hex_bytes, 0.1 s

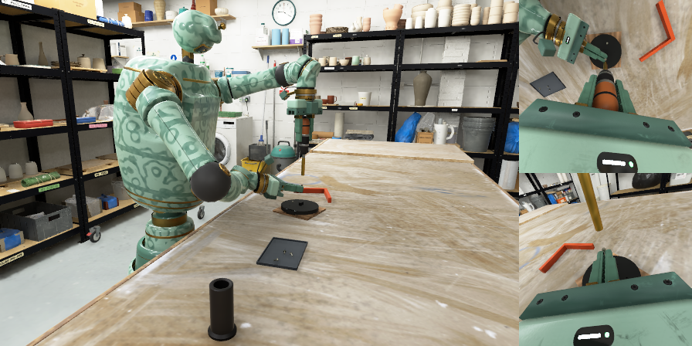R 132 305 1084, 93 21 28, 29 -1 -96, 2. L 144 135 1087, 0 100 0, 82 0 57, 32. Base. Camera 385, 0 23 97, 100 0 0

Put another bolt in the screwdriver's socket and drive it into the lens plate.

800800800800800800FFF800800800800800800CD0800800800
